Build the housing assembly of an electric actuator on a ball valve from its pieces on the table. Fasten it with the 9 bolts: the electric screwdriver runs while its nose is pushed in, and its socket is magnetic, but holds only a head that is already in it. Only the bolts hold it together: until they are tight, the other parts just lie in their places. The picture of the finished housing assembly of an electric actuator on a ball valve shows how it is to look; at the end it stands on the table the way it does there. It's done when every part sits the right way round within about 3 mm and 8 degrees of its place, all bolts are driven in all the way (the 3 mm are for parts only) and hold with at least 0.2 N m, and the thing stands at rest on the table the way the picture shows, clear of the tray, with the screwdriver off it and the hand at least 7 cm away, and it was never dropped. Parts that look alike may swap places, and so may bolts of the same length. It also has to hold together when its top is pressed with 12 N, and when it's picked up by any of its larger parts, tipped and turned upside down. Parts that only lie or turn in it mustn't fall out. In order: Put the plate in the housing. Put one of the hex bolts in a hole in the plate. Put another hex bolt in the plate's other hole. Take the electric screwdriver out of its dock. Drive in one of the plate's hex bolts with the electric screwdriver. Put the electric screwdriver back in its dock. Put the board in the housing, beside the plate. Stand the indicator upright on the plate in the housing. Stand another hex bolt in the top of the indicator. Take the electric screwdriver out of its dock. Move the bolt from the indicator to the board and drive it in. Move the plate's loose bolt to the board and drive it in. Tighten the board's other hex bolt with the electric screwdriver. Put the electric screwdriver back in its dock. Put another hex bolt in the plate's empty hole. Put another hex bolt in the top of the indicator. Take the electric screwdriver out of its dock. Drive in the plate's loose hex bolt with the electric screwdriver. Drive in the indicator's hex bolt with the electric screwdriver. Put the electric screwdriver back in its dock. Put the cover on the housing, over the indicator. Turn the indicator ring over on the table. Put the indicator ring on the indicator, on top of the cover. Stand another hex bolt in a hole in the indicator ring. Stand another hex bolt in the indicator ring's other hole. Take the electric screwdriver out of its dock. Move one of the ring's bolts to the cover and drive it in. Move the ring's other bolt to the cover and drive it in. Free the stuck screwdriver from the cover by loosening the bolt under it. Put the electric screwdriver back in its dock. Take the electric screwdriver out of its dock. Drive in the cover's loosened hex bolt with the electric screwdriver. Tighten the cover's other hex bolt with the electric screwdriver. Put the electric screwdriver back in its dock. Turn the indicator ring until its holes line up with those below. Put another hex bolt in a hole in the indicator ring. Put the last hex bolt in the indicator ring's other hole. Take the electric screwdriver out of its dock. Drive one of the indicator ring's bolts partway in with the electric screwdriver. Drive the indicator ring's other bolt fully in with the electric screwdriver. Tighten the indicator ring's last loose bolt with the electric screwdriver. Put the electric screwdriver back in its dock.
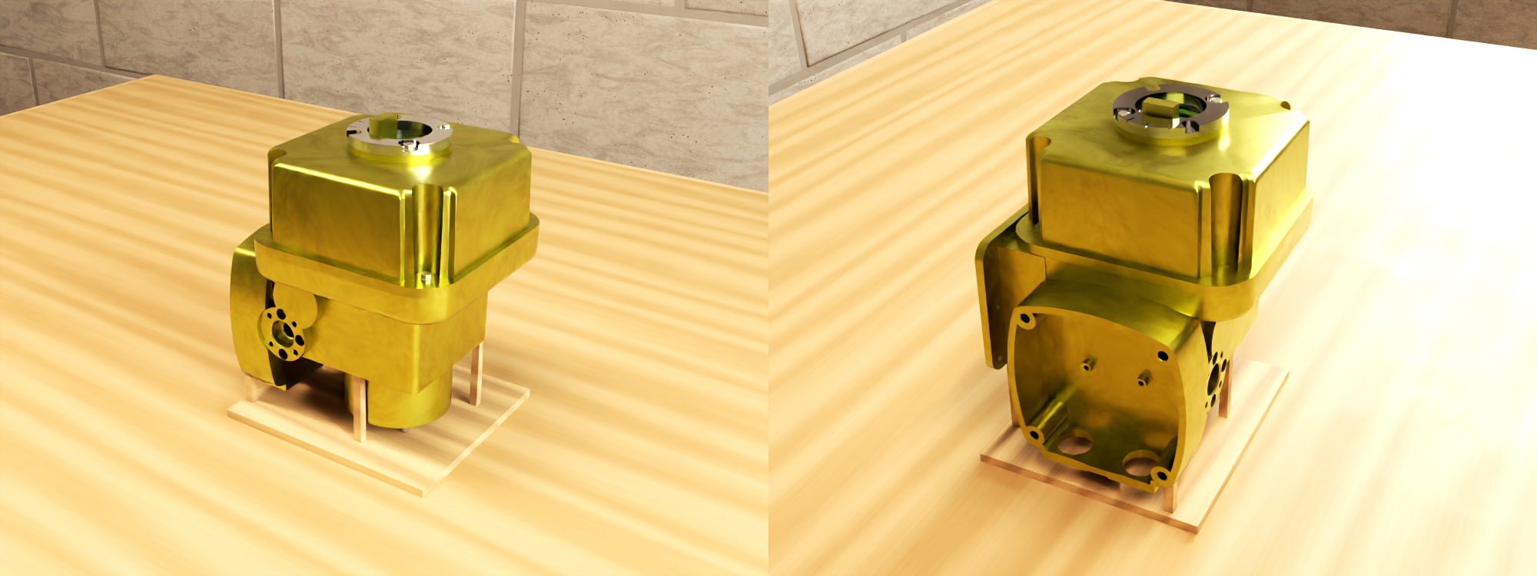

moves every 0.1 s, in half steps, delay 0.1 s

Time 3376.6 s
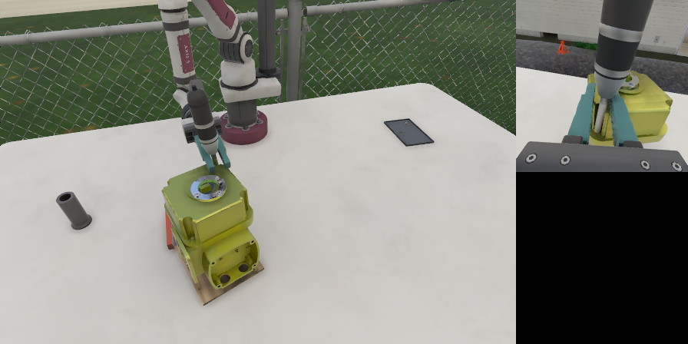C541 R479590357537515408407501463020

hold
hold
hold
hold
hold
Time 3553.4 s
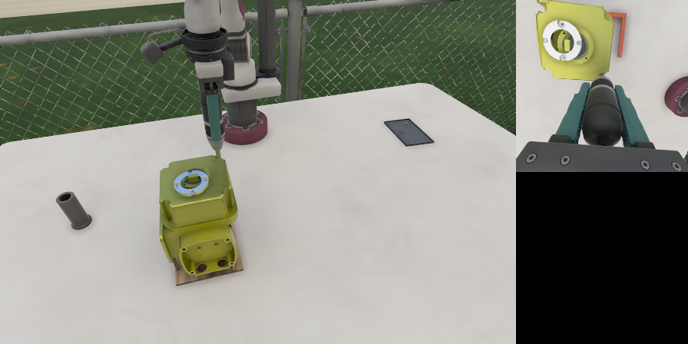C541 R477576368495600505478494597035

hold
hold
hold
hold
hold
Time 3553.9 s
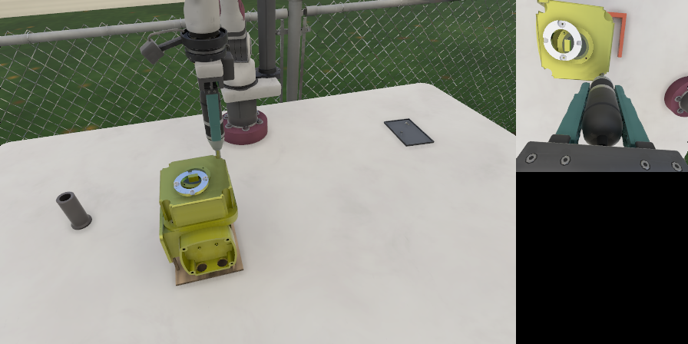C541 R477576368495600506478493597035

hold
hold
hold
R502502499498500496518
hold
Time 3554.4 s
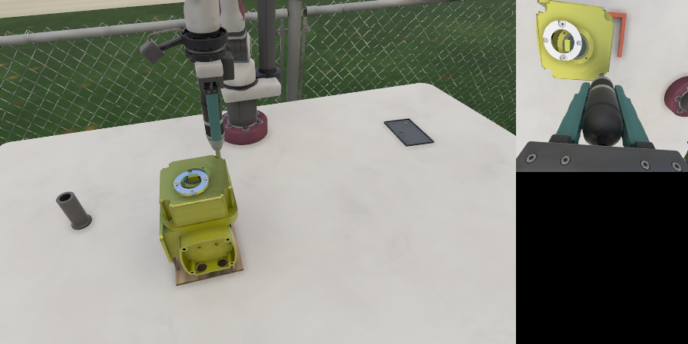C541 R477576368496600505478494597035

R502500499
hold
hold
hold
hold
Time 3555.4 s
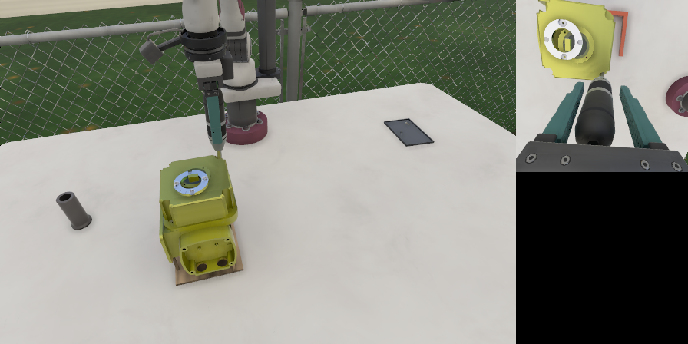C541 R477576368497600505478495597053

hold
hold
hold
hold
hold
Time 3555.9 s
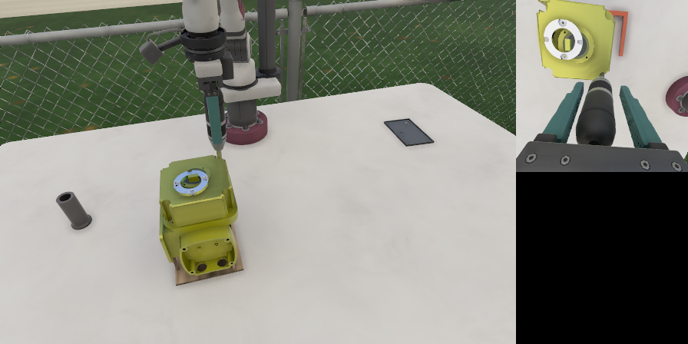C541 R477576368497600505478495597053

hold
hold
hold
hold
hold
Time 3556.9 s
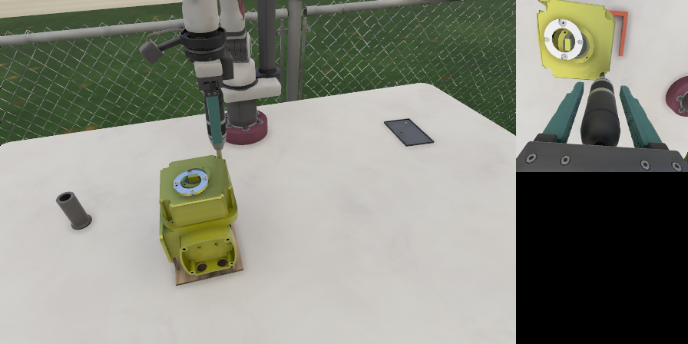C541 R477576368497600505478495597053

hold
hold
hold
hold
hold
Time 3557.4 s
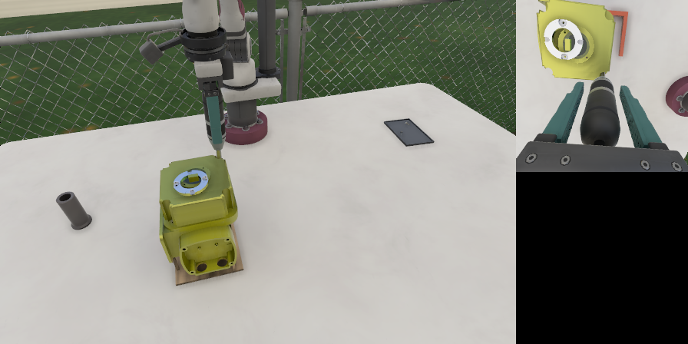C541 R477576368497600505478495597053

hold
hold
hold
hold
hold
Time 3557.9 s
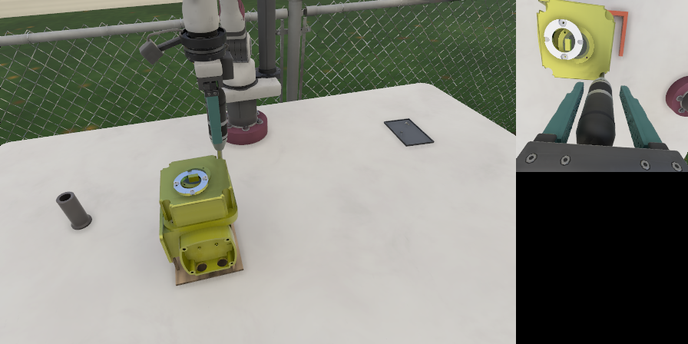C541 R477576368497600505478495597053

hold
hold
hold
hold
hold
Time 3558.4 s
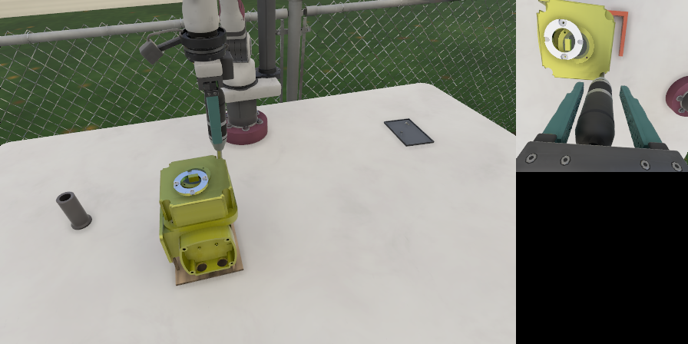C541 R477576368497600505478495597053

hold
hold
hold
hold
hold
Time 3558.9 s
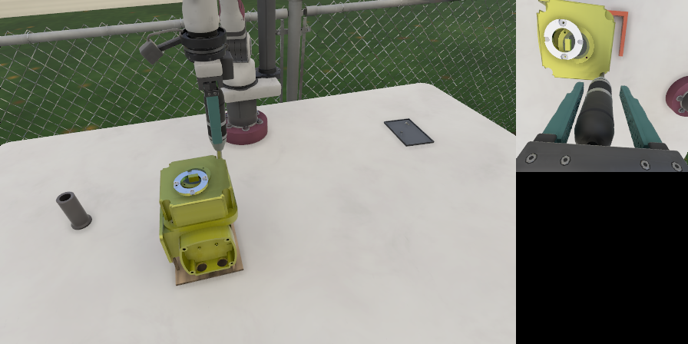C541 R477576368497600505478495597053

hold
hold
hold
hold
hold
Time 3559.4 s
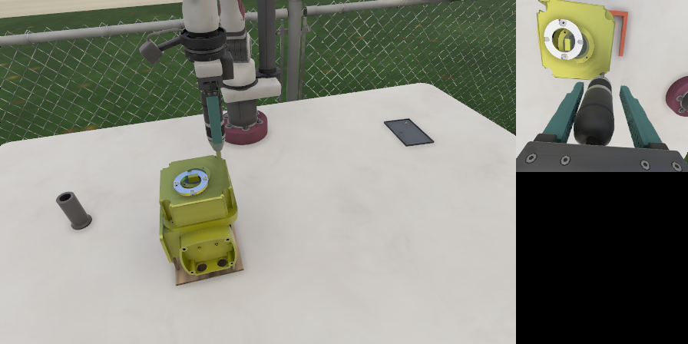C541 R477576368497600505478495597053

hold
hold
hold
hold
hold
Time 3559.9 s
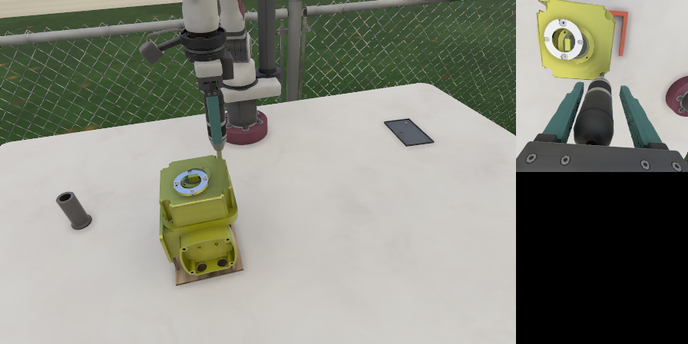C541 R477576368497600505478495597053

hold
hold
R495500498
R490500499
R485498497
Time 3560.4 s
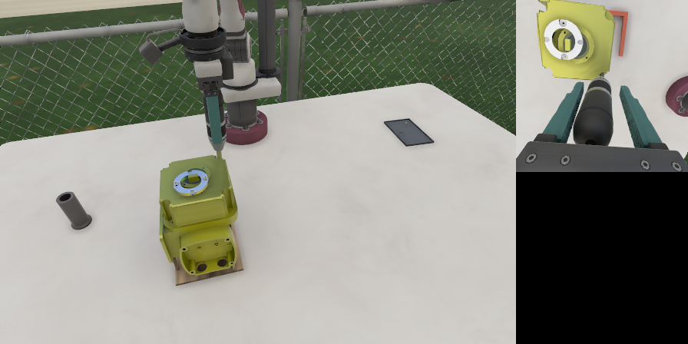C541 R477576368497600505478495597053

R477498494
R471498493
R468498492
R468498492
R468498492
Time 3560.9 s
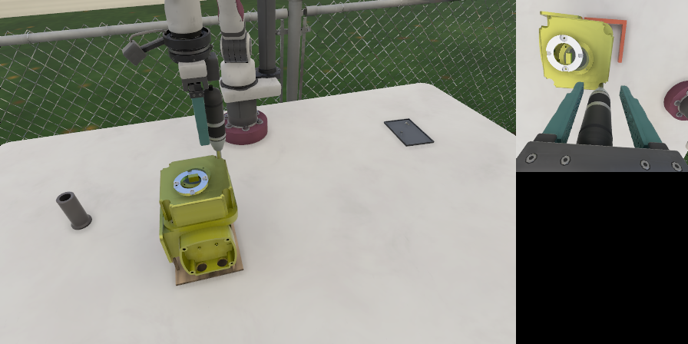C541 R470576366497600505478495597053

R469498494
R470494500501502502526
R474486512502502504500
R483476532505502504500
R494464556508506507500
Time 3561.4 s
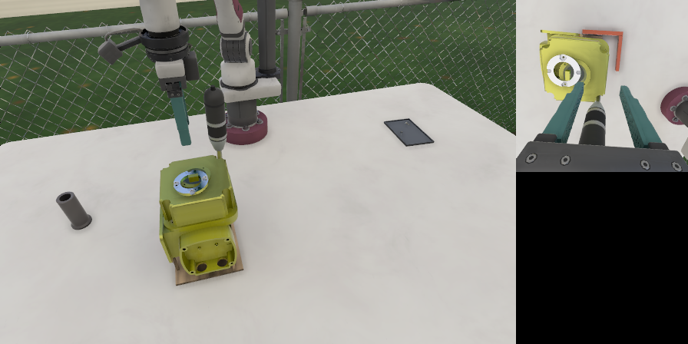C541 R463573367496600506479494598065

R502454576510510510500
R511448592514512517500
R514446597518516524500
R516452593524522535500
R521462584523526547500
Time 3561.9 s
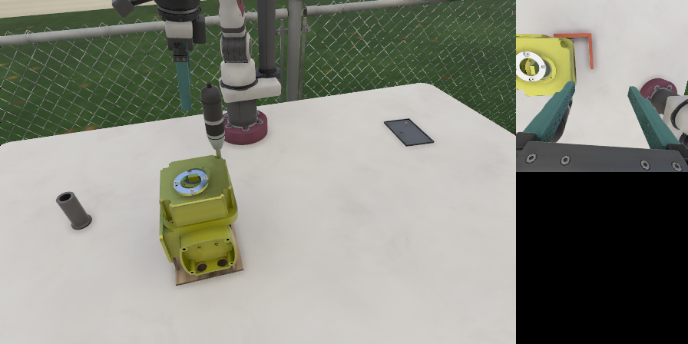C541 R464561389482597517492482598079

R526474570518526558500
R529486553510524565500
R528500530500518568500
R528510510490512569500
R528518494479504570500
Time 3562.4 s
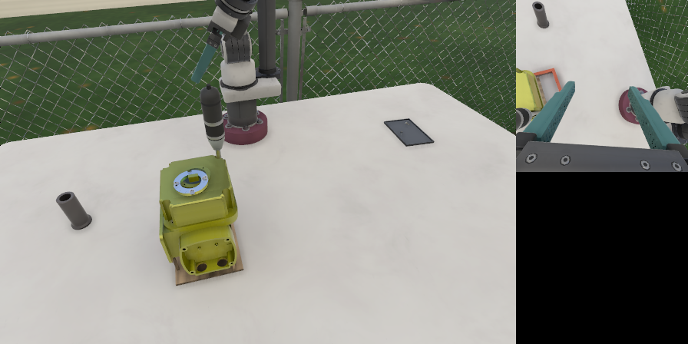C541 R471557402440573531524479595079

R530526479470498566500
R531534469462490559500
R534542461456484553500
R536548453452478546500
R538554445448472539500
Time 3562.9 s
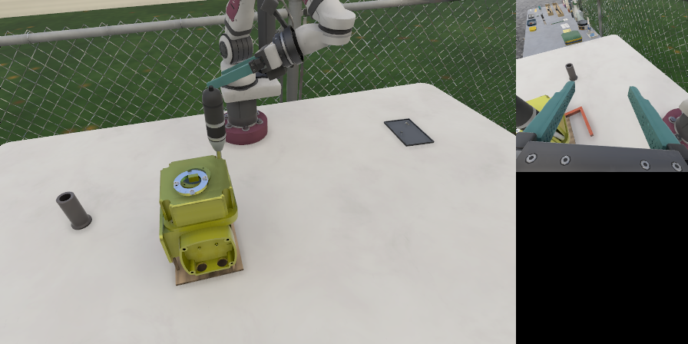C541 R479566396407535508518524595079

R542560439446466531500
R544562435450464525500
R544560438457468517500
R535554442467472511500
R518542454480480504500
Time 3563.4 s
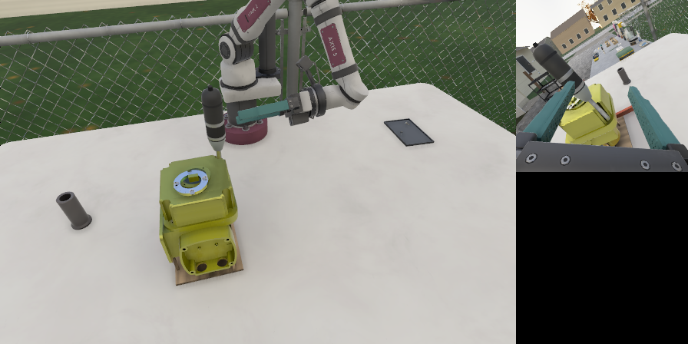C541 R489581380404504473482563575079

R500528466489488501500
R486514478
R482504487
R485502492499498498500
R489500497
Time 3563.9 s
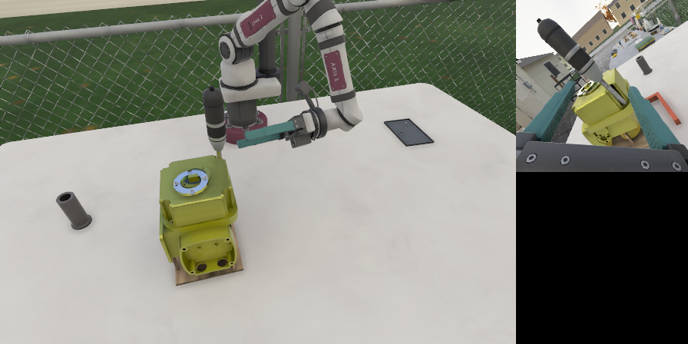C541 R488586373406500466475568569079

hold
hold
hold
hold
hold
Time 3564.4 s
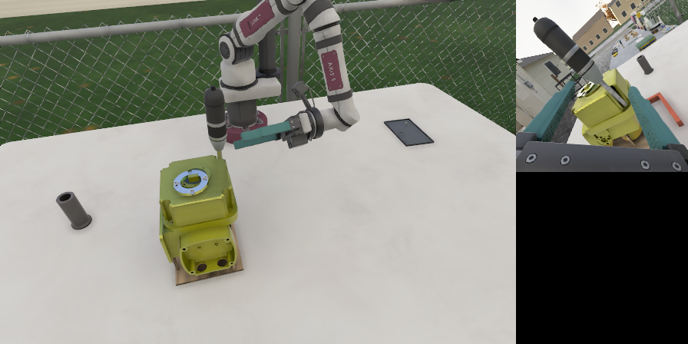C541 R487586373406500465475569568079

hold
hold
hold
hold
hold
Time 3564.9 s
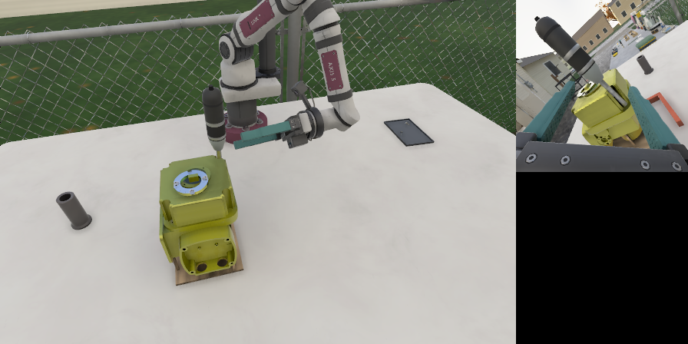C541 R487586373406500465475569568079

hold
hold
hold
hold
hold
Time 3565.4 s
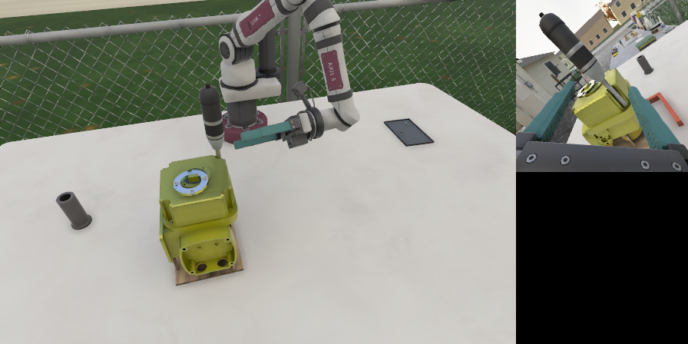C541 R487586373406500465475569568079

hold
hold
hold
hold
hold
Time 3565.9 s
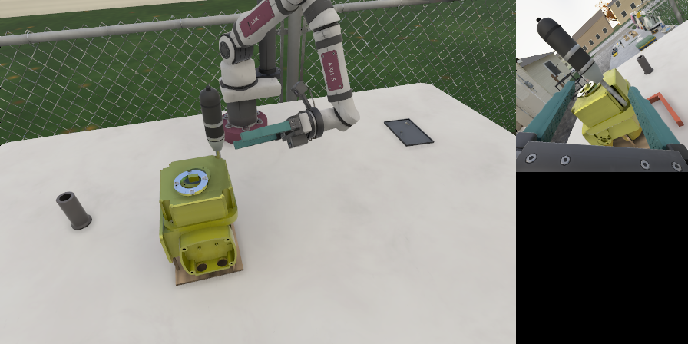C541 R487586373406500465475569568079

hold
hold
hold
hold
hold
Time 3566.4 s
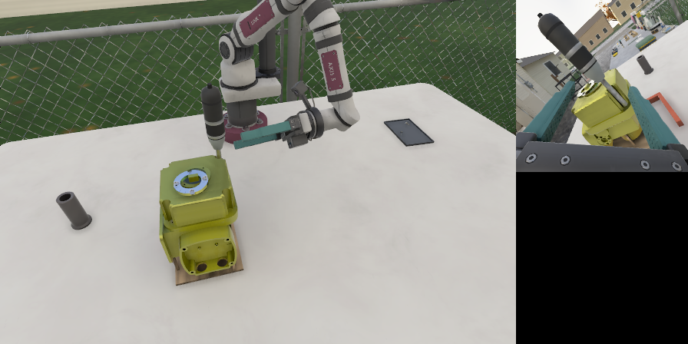C541 R487586373406500465475569568079

hold
hold
hold
hold
hold
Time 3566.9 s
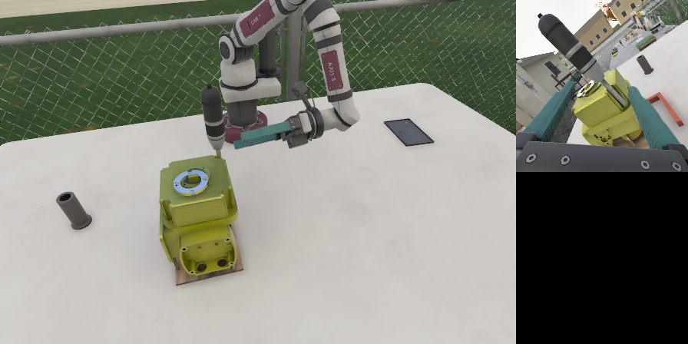C541 R487586373406500465475569568079

hold
hold
hold
hold
hold
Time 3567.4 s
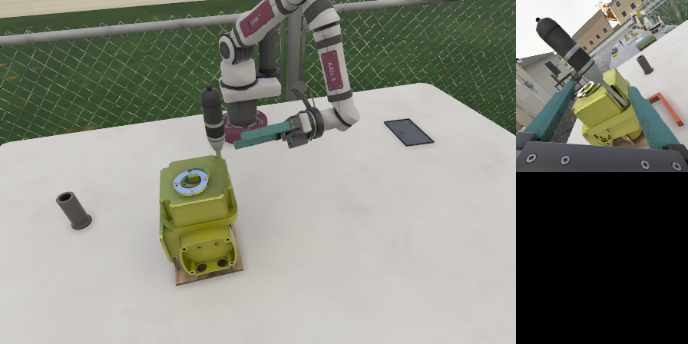C541 R487586373406500465475569568079

hold
hold
hold
hold
hold
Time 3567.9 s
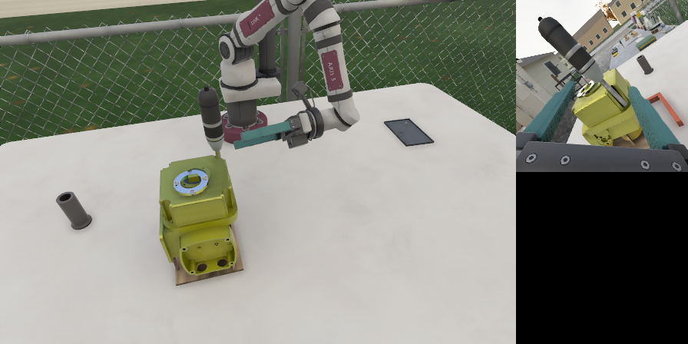C541 R487586373406500465475569568079

hold
hold
hold
hold
hold
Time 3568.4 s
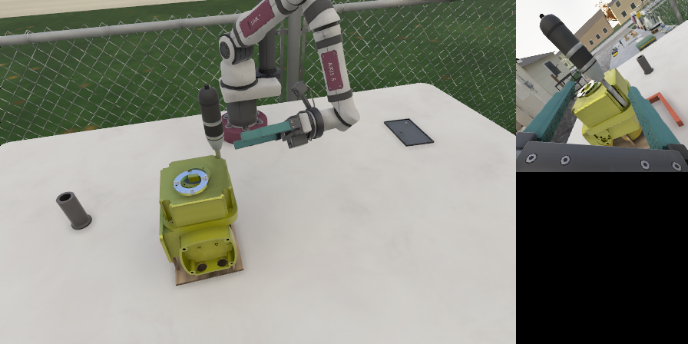C541 R487586373406500465475569568079

hold
hold
hold
R499500498
R496500497503500501500
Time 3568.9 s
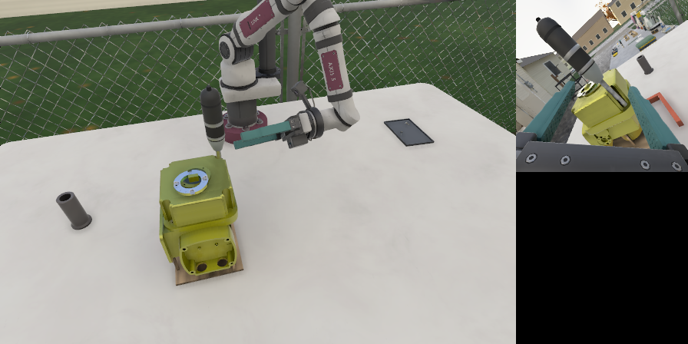C541 R487586373406500465475569568079

R494500494
R493500492504500503500
R491500491505500502500
R489500492
R490500494503500501500
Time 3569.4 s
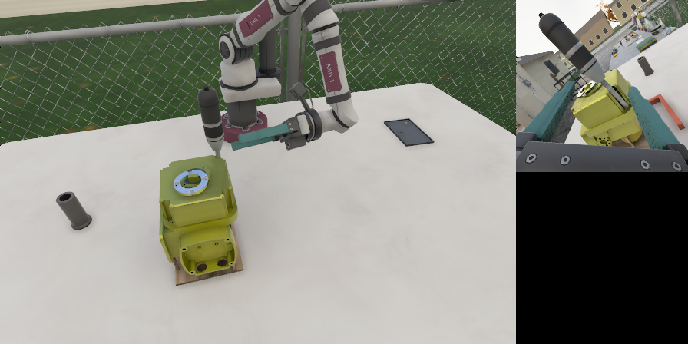C541 R485586371406501465475566570079

R492500493
R492500493503500501500
R490500494
R489500497
R489500497
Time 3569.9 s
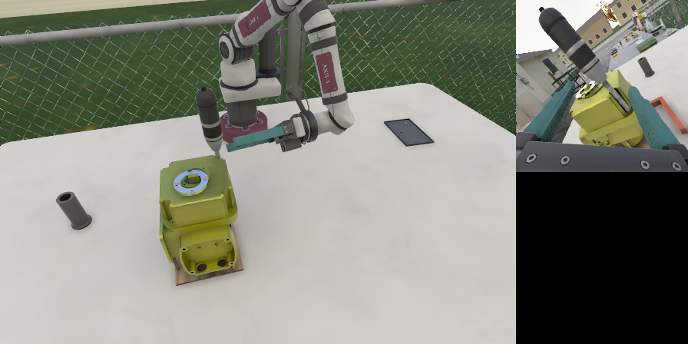C541 R483586370406501466474565572079

R489500497
R488500495
R488502495
R489502497
R491500496
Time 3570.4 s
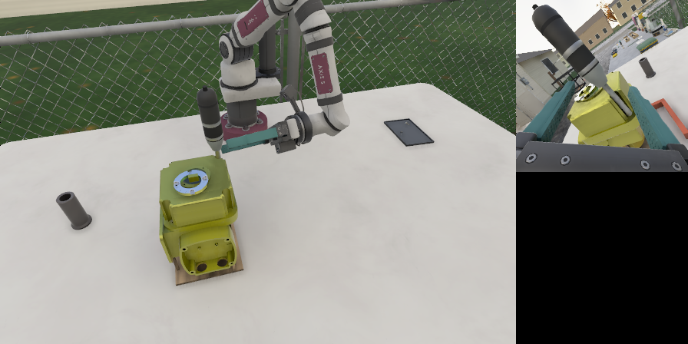C541 R480586369406501466474565572079

R491500496
R491500496
R489500497
R488498495
R488498495
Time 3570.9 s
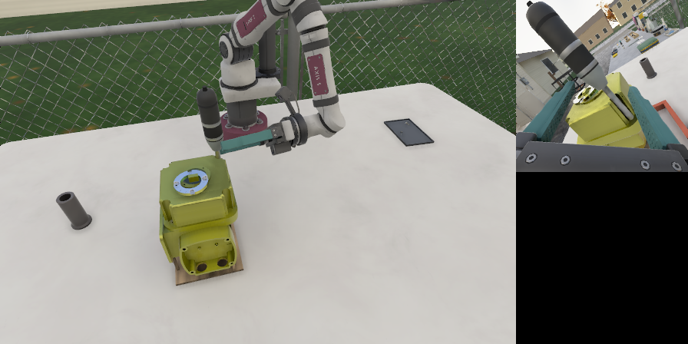C541 R477586368406501465474565572079

R488500495
R488500495
R489500497
R492500498
hold
